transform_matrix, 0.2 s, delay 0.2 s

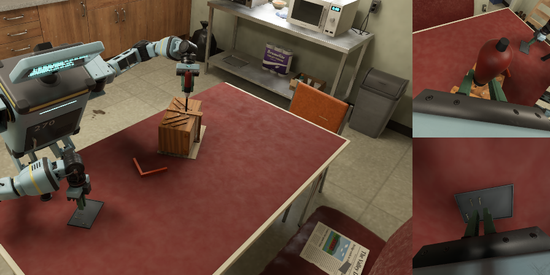R 498 -125 56, 6 0 -100, -59 81 -4, 11. L 428 528 337, 53 -50 -69, -68 -73 0, 33. Base. Camera 1483 -586 1174, -51 63 -59, 73 68 8
right matrix: -0.808 -0.587 0.059 0.498 -0.588 0.809 -0.005 -0.125 -0.045 -0.039 -0.998 0.056; gripper: 0.011
left matrix: 0.502 -0.683 0.532 0.428 -0.468 -0.731 -0.497 0.528 0.728 0.001 -0.686 0.337; gripper: 0.033
base: 0.000 0.000 0.000

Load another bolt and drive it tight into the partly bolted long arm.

right matrix: -0.862 -0.508 0.004 0.492 -0.508 0.862 0.000 -0.129 -0.003 -0.002 -1.000 0.035
left matrix: 0.503 -0.682 0.531 0.428 -0.468 -0.731 -0.496 0.528 0.726 0.001 -0.687 0.332; gripper: 0.023
